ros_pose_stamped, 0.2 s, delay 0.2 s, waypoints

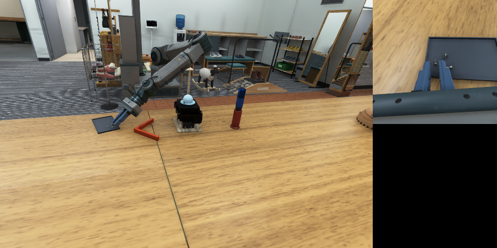R -239 -492 28, -73 -32 -61, -40 92 0, 13. Base. Camera -184 -1333 458, 28 84 -47, 95 -29 6
pose: {position: {x: -0.2393, y: -0.4918, z: 0.0283}, orientation: {x: 0.183, y: -0.877, z: 0.089, w: 0.435}}
gripper: {position: 0.0133}
base: {forward: 0.0000, left: 0.0000, turn_left: 0.000}

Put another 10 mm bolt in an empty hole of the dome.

pose: {position: {x: -0.2455, y: -0.4933, z: 0.0258}, orientation: {x: 0.199, y: -0.872, z: 0.101, w: 0.435}}
base: {forward: -0.0001, left: 0.0000, turn_left: 0.001}
